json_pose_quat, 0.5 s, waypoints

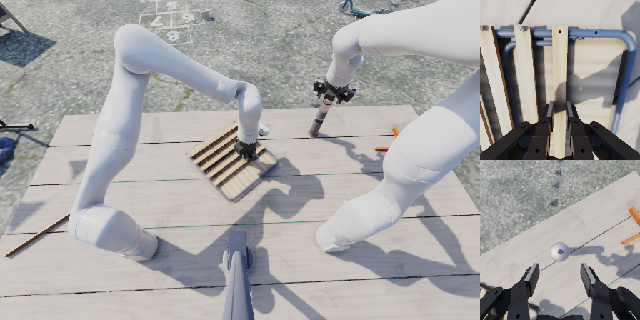R 512 -362 253, 36 -21 -91, -51 -86 0, 63. L 394 -52 43, 0 0 -100, -77 -64 0, 17. Camera -92 -3 811, 52 -2 -85, -4 -100 0
{"right": {"position": [0.512, -0.362, 0.253], "rotation": [0.056, 0.942, -0.257, 0.207], "gripper": 0.063}, "left": {"position": [0.394, -0.052, 0.043], "rotation": [0.001, 0.904, -0.427, 0.000], "gripper": 0.017}}

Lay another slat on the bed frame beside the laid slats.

{"left": {"position": [0.395, -0.052, 0.043], "gripper": 0.032}}
